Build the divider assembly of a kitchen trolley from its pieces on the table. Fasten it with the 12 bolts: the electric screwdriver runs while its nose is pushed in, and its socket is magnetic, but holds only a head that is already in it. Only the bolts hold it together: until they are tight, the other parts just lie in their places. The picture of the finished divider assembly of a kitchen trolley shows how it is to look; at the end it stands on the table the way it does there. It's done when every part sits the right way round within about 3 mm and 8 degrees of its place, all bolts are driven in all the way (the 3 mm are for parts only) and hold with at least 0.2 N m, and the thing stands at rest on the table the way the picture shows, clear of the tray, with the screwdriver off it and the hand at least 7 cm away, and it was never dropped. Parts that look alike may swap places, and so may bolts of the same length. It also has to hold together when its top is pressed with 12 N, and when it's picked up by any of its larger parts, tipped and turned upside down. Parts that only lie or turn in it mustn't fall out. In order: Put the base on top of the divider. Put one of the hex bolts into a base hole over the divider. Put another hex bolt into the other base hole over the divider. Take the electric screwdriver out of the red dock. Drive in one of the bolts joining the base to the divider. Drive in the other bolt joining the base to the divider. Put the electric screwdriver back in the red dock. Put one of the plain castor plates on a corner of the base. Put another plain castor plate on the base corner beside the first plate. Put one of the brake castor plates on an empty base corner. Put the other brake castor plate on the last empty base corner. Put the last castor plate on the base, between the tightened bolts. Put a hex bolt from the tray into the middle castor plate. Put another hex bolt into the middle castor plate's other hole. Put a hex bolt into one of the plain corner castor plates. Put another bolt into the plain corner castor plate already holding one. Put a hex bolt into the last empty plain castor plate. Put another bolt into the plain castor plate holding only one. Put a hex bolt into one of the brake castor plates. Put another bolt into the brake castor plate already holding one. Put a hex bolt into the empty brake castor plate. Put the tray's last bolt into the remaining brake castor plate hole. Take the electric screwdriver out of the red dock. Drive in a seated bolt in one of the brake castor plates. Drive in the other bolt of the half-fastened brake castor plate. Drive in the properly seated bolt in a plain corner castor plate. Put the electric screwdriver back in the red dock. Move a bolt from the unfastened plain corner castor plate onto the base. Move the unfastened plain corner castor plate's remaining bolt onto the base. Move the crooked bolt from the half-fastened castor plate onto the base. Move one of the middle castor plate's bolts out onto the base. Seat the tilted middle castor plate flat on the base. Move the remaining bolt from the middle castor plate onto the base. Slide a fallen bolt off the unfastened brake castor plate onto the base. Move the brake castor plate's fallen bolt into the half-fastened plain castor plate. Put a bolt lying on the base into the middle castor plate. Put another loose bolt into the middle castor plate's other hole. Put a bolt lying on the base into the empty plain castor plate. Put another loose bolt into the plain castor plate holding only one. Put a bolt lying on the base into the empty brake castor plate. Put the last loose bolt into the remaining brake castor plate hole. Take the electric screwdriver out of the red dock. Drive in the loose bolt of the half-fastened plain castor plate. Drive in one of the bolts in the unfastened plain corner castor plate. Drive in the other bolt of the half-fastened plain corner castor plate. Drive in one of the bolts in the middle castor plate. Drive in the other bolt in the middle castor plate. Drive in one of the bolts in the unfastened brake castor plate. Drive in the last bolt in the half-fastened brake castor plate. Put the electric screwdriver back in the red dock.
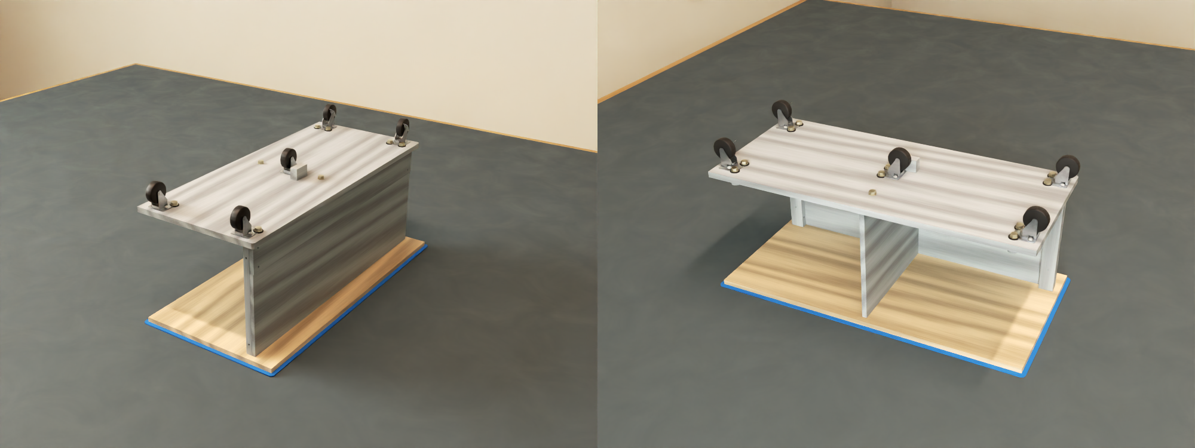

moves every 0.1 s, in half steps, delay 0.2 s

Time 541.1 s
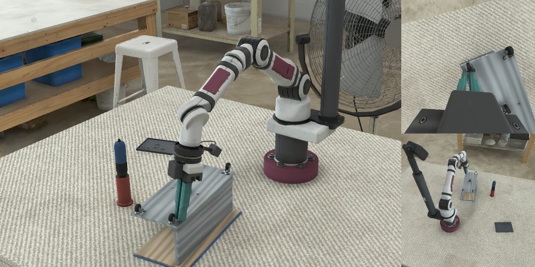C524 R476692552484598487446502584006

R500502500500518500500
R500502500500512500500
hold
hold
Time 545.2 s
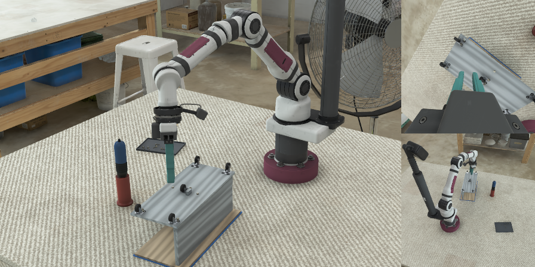C524 R470678576501597475503525597020

R463524595482544473500
R463526595483544475500
R463526595483546478500
R463528595482546480500
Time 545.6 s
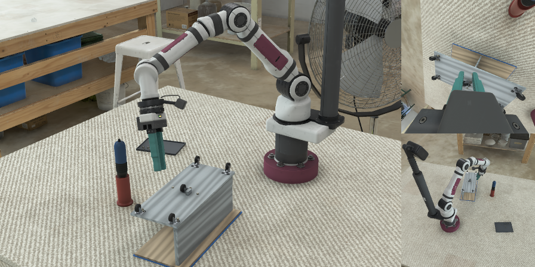C524 R462682597511591460539533586020

R465528596481548483500
R465528596481548483500
R468526597482550485500
R472526599482552485500
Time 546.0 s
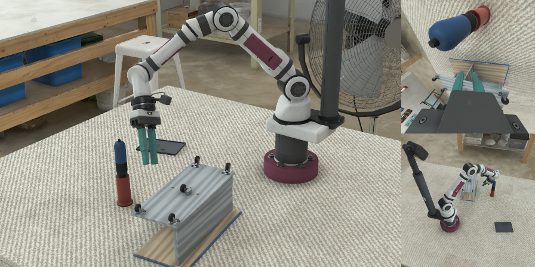C524 R454688617508582444570535562020

R473526601481552488500
R476528602481552488500
R479528604481552488500
R481528603480552489500
